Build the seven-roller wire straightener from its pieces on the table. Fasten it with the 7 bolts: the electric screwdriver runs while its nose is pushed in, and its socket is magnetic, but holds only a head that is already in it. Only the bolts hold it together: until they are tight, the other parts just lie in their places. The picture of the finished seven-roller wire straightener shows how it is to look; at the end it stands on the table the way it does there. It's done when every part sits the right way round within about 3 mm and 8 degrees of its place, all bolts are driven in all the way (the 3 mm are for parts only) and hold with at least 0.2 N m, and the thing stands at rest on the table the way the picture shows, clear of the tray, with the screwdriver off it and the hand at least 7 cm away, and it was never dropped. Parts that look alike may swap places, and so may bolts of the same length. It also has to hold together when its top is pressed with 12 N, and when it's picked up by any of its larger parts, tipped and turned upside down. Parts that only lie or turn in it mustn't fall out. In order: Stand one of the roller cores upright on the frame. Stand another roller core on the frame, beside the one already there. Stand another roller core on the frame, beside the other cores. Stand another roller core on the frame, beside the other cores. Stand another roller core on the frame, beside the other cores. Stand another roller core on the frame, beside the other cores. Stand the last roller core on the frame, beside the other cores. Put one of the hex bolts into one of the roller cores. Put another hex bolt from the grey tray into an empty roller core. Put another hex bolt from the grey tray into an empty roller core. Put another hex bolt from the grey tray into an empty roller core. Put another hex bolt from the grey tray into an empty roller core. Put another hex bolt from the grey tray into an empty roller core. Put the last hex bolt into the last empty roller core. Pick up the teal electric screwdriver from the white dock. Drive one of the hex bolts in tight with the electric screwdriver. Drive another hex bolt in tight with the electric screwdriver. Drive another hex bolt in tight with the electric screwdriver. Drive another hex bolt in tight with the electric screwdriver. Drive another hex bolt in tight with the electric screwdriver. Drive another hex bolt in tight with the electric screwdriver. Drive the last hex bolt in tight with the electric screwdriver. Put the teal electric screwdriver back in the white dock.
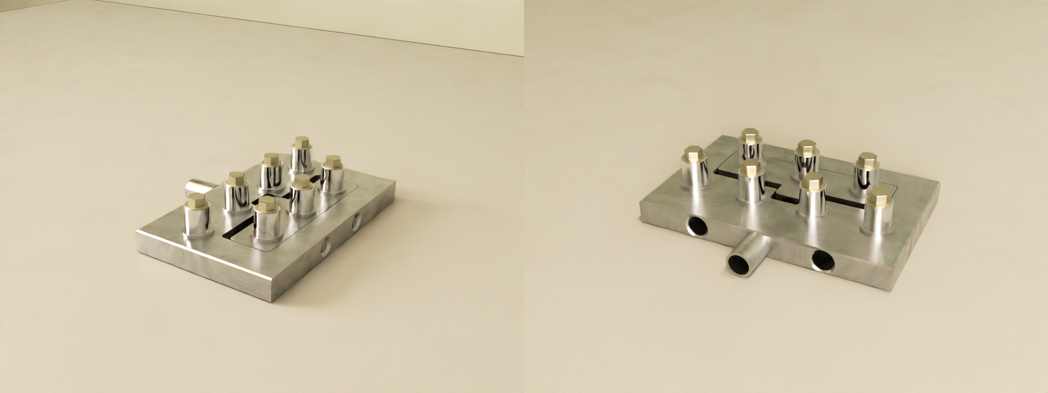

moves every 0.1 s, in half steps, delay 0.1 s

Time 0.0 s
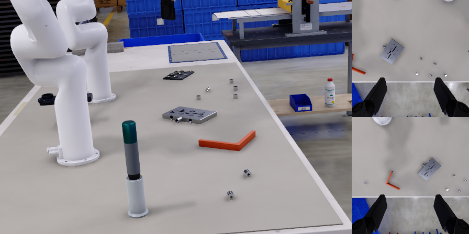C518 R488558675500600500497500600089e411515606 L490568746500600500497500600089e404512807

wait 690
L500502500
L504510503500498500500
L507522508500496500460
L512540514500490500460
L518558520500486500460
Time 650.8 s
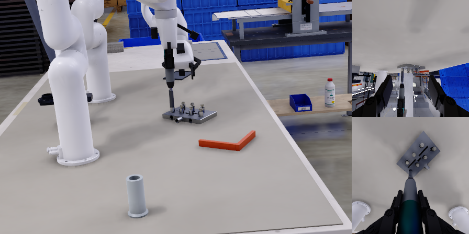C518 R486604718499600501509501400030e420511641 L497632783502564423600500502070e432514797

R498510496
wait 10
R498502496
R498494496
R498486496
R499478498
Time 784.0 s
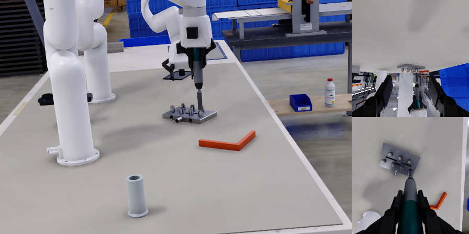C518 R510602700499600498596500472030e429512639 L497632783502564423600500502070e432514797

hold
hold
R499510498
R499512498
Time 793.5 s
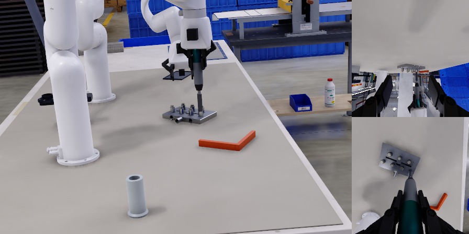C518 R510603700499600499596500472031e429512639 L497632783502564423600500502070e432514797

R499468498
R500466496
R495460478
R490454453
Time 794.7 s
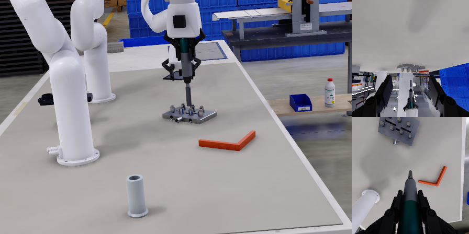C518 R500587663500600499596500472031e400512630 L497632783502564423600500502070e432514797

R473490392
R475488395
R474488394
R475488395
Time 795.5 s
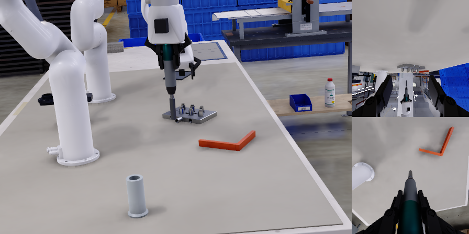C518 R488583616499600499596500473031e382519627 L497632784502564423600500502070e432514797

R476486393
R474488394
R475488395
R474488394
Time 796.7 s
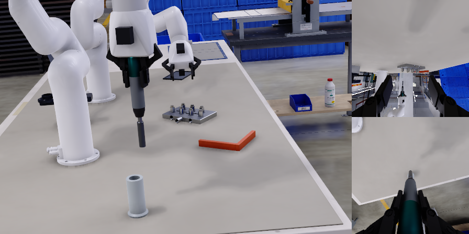C518 R471578551499600499596500472031e393515624 L497632783502564423600500502070e432514797

R482546430
R492578461498500501500
R497604486
R501606497
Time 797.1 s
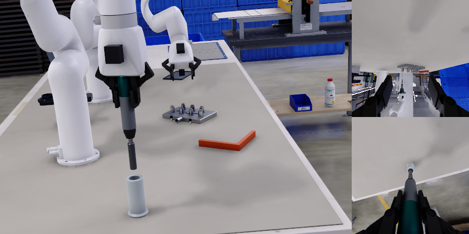C518 R467590535499600499596501472031e405512620 L497632783502564423600500502070e432514797

R501594502
R503572505
R502548504
R502530504
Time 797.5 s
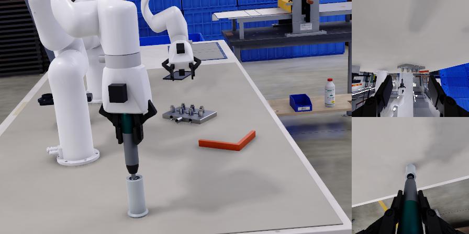C518 R467606535498600498596501472031e411512620 L497632783502564423600500502070e432514797

R501514502
hold
hold
hold
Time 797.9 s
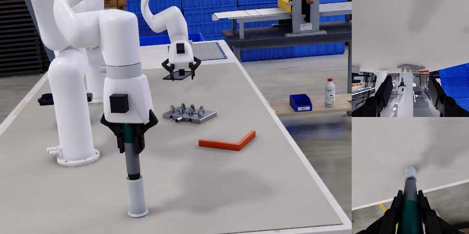C518 R467610535499600499596500473031e413511619 L497632784502564423600500502070e432514797

Re494500497
hold
hold
hold
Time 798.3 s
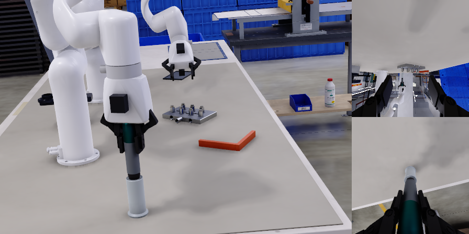C518 R467610535499600499596500472031e412512619 L497632783502564423600500502070e432514797

R500500500
hold
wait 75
R499500498500500500519
hold
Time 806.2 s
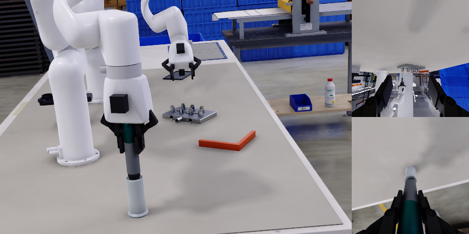C518 R467610535499600499596500472031e412512619 L497632783502564423600500502070e432514797

hold
hold
R501502502
hold
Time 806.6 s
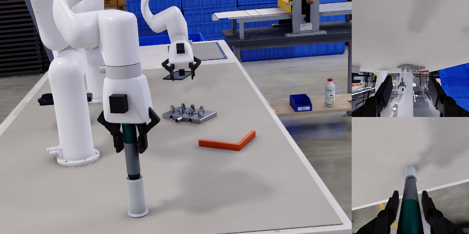C518 R467610535499600499596500472050e412512619 L497632783502564423600500502070e432514797

R501498502
R500486500
R500470500
R500446500
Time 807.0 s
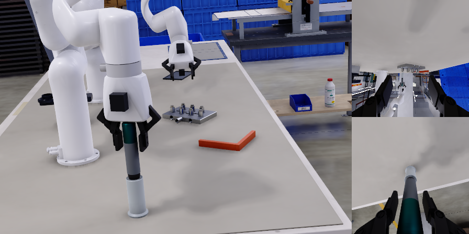C518 R467608535499600499596500472050e410512619 L497632783502564423600500502070e432514797

R500424500
R499418498
R500424500
R501442502
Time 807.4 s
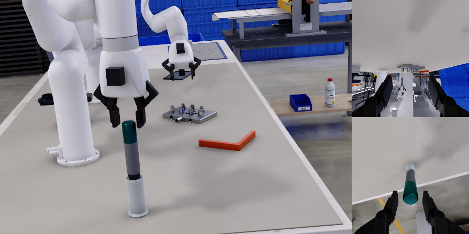C518 R467592535500600498596500472050e403512620 L497632784502564423600500502070e432514797

R500462500
R500482500
hold
hold
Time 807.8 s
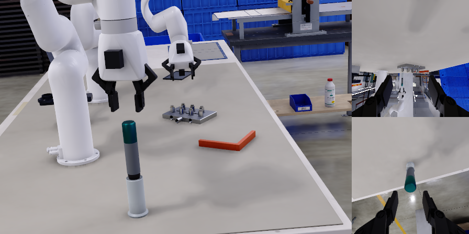C518 R467587535499600499596500472050e403512620 L497632783502564423600500502070e432514797

hold
hold
hold
hold
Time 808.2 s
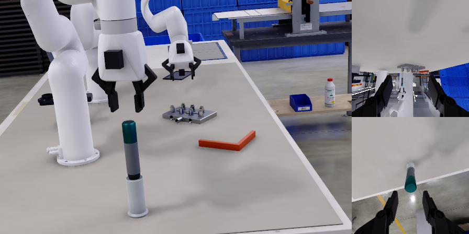C518 R467587535499600499596500472050e403512620 L497632783502564423600500502070e432514797

hold
hold
hold
hold
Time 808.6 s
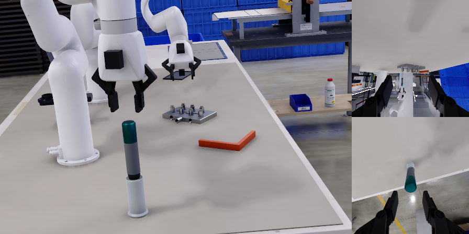C518 R467587535499600499596501472050e403512620 L497632783502564423600500502070e432514797

done
